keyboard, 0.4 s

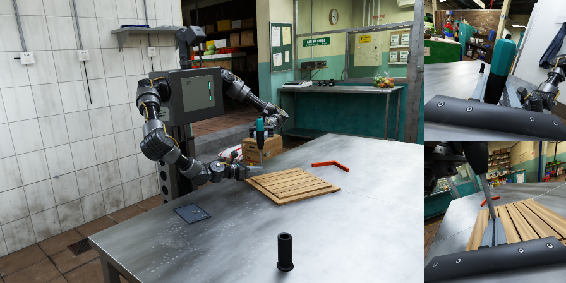R 178 495 1361, 94 11 32, 32 0 -95, 2. L 187 346 1357, -19 1 -98, -98 0 19, 32. Base. Camera 588, -2 25 97, 100 7 0

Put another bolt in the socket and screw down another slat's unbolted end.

L> r5 x32
